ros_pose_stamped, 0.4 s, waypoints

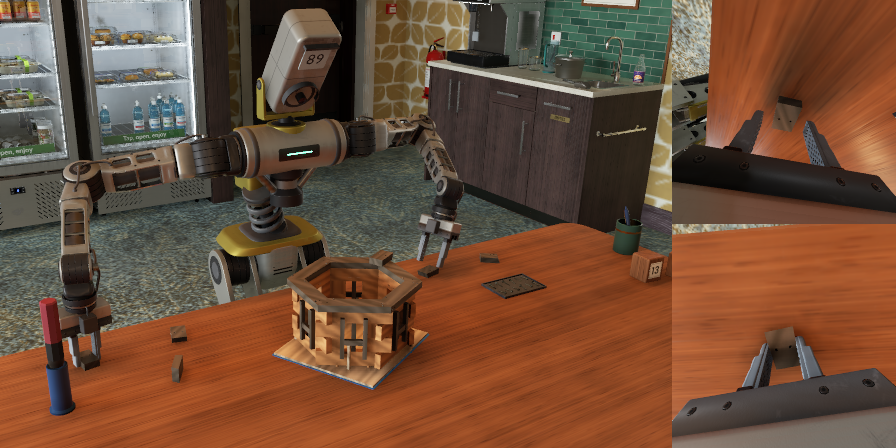R 244 -598 15, 0 0 -100, -16 99 0, 33. L 231 353 40, 9 -33 -94, 96 27 0, 57. Base. Camera 1688 -857 827, -80 49 -34, 52 85 1
right_pose: {position: {x: 0.2439, y: -0.5984, z: 0.0153}, orientation: {x: 0.082, y: -0.997, z: 0.001, w: 0.001}}
right_gripper: {position: 0.0330}
left_pose: {position: {x: 0.2307, y: 0.3529, z: 0.0400}, orientation: {x: 0.596, y: 0.784, z: -0.108, w: 0.139}}
left_gripper: {position: 0.0569}
base: {forward: 0.0000, left: 0.0000, turn_left: 0.000}

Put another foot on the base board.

right_pose: {position: {x: 0.2469, y: -0.5875, z: 0.0444}, orientation: {x: 0.094, y: -0.996, z: 0.001, w: 0.000}}
right_gripper: {position: 0.0231}
left_pose: {position: {x: 0.2307, y: 0.3529, z: 0.0399}, orientation: {x: 0.596, y: 0.783, z: -0.108, w: 0.139}}
